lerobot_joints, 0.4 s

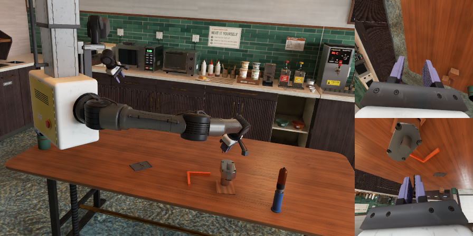R joints 91 57 -105 67 -54 65 87, 617 -425 257, 16 49 -86, -98 1 -18, 11. L joints 95 71 -76 115 69 -88 -33, 527 403 454, 56 15 -82, -79 -21 -58, 43. Torso joints 381. Base. Camera -492 -1245 867, 65 69 -33, 74 -67 6
{"right_j1.pos": 90.8, "right_j2.pos": 57.0, "right_j3.pos": -104.7, "right_j4.pos": 67.4, "right_j5.pos": -54.2, "right_j6.pos": 64.7, "right_j7.pos": 87.3, "right_grip.pos": 12, "left_j1.pos": 94.9, "left_j2.pos": 70.7, "left_j3.pos": -76.1, "left_j4.pos": 115.0, "left_j5.pos": 69.3, "left_j6.pos": -87.5, "left_j7.pos": -32.7, "left_grip.pos": 45, "t1.pos": 381.4, "forward.pos": 0.0, "left.pos": 0.0, "turn_left.pos": 0.0}

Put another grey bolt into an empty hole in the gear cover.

{"right_j1.pos": 85.2, "right_j2.pos": 52.3, "right_j3.pos": -105.4, "right_j4.pos": 50.4, "right_j5.pos": -50.0, "right_j6.pos": 63.8, "right_j7.pos": 98.2, "right_grip.pos": 8, "left_j1.pos": 94.9, "left_j2.pos": 70.7, "left_j3.pos": -76.1, "left_j4.pos": 115.0, "left_j5.pos": 69.3, "left_j6.pos": -87.6, "left_j7.pos": -32.8, "left_grip.pos": 45, "t1.pos": 381.4, "forward.pos": 0.1, "left.pos": 0.0, "turn_left.pos": 0.0}
